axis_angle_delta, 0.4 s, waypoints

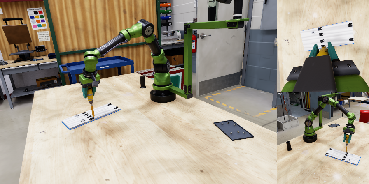R 479 30 148, 11 -41 -91, -97 -24 -1, 33. Camera 621 1013 473, -38 -86 -33, -90 43 -8

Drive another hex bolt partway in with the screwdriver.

position: 0.3 0.0 0.0; rotation: 0.56 -0.82 0.10 0.1; gripper: 0.0
